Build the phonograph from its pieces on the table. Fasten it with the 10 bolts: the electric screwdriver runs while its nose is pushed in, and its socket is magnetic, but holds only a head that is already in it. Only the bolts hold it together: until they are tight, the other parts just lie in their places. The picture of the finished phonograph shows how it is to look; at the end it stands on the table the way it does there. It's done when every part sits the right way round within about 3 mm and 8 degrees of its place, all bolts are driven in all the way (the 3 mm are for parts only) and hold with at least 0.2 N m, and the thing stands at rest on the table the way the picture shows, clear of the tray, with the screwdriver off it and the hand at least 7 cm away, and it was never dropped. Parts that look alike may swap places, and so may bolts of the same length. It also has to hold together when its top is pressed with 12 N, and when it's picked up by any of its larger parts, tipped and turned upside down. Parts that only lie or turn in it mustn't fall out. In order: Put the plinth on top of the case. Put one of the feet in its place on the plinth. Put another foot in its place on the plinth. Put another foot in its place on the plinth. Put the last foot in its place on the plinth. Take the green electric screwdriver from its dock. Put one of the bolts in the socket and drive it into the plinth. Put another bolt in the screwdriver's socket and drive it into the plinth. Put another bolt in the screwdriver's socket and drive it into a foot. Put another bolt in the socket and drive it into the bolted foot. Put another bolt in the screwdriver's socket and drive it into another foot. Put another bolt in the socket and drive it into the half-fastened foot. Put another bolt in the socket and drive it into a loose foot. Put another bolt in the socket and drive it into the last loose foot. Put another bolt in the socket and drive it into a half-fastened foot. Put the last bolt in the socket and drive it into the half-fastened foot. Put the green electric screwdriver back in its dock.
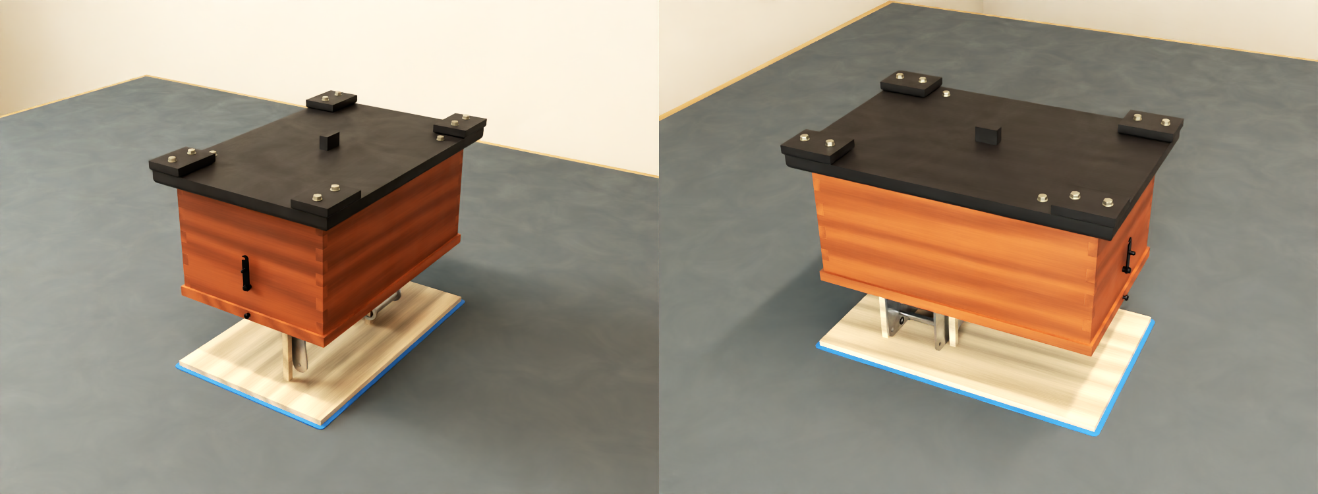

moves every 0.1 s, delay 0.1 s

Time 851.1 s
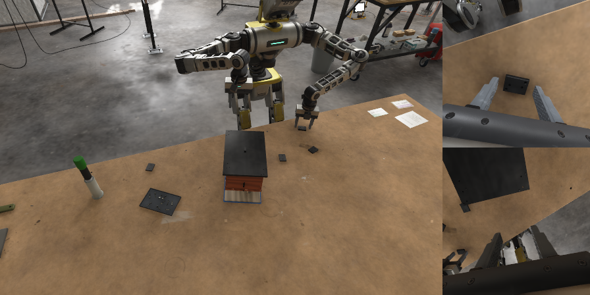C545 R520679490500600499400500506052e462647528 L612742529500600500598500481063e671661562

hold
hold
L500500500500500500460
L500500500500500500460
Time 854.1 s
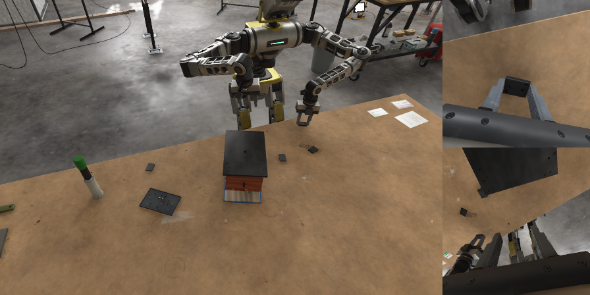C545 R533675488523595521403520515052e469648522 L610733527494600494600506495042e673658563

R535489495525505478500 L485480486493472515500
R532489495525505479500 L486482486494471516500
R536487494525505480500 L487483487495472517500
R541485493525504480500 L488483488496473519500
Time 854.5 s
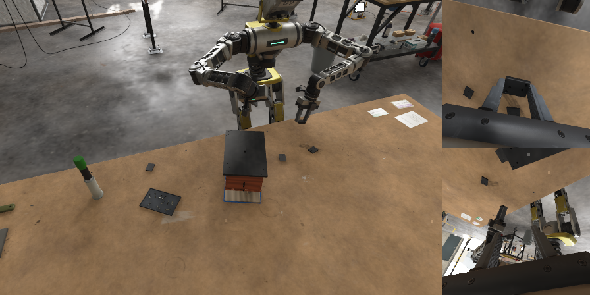C545 R549670485553569550415541534052e479652516 L604724521478595479589528535042e677659568

R541489498521503483500 L489483488497473520500
R538496505515502488500 L490483489498474521500
R529502509509501494500 L489484490500475522500
R519505511 L490485490501476523500e506511513
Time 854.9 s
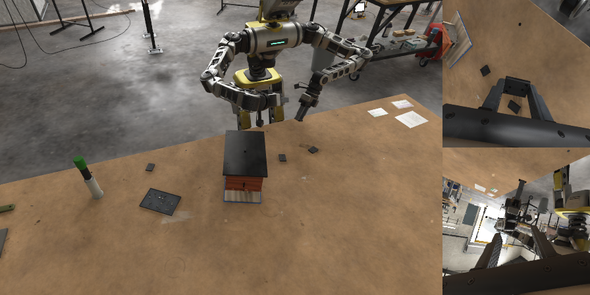C545 R566667485567539563426547549052e491659511 L599717516461585464556553564042e680663573

R510504508 L490484490502477524500
R503502504 L490484491502478525500
L491485491503479526500
L492484491505480527500
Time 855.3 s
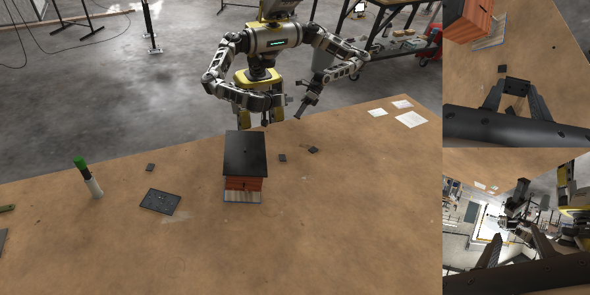C545 R570668488567538564427546550052e492661511 L594710511448569451509562578042e682669579

L491484491506482528500
L491485492506484528500
L491486492507485528500
L491485492507486529500
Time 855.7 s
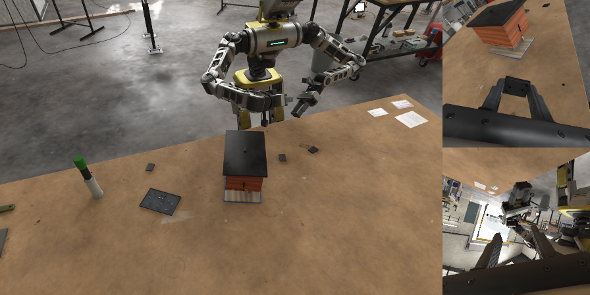C545 R570668488567538564427546550052e492661511 L591703508437550441464548580042e682678585

L492484492508488530500
L493483492508489531500e490522510
L492483491509491531500
L491483491509493531500
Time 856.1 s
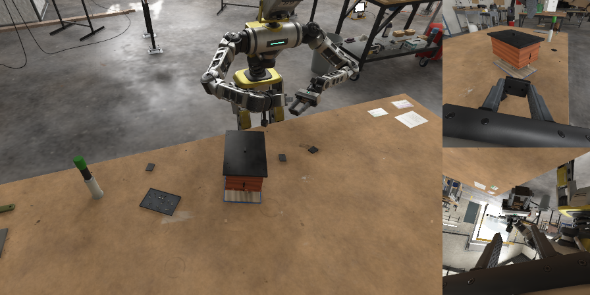C545 R570668488567538564427546550052e492661511 L587696504430527434435514575042e678688589

L491483491509495531500
L492482491510497532500
L491480491510498532500
R501500499 L490480491510500531500
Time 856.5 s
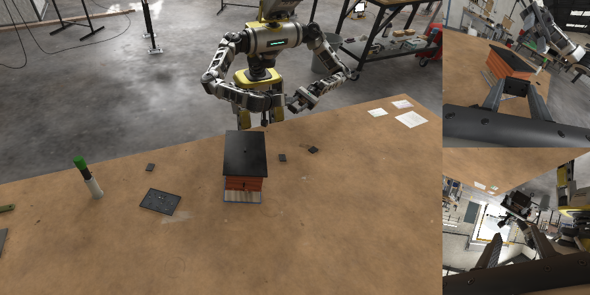C545 R570668488567538564427546550052e492661511 L583688500427503432434470569042e671697591

L489479491509502531500
L490478490509504532500
L490477490509505530500e505475471
L491477489509506527500
